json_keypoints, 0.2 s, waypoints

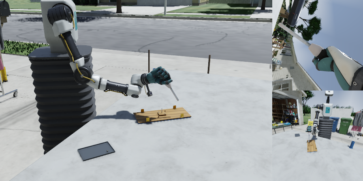R 562 -383 248, 25 -96 9, 85 26 46, 0, tips 35 64 102, 20 38 67, 6 36 68, -9 32 63, -23 34 57. Base. Camera 285 -1684 692, 8 93 -35, 100 -9 -1
{"arm": {"points": [532.2, -267.2, 237.1, 553.8, -385.5, 243.5, 570.7, -380.2, 252.7], "thumb": [34.9, 64.0, 102.4], "index": [19.6, 37.9, 67.1], "middle": [5.6, 35.6, 68.0], "ring": [-9.2, 32.5, 63.0], "little": [-23.0, 34.1, 56.8]}, "base": [0.0, 0.0, 0.000]}

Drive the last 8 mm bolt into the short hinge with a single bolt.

{"arm": {"points": [527.8, -292.4, 250.1, 529.8, -412.8, 252.7, 547.4, -410.7, 261.9], "thumb": [34.7, 64.9, 101.9], "index": [20.1, 46.9, 59.0], "middle": [4.9, 44.9, 61.3], "ring": [-10.0, 41.5, 49.9], "little": [-22.7, 43.1, 50.8]}, "base": [-0.1, -0.1, 0.000]}
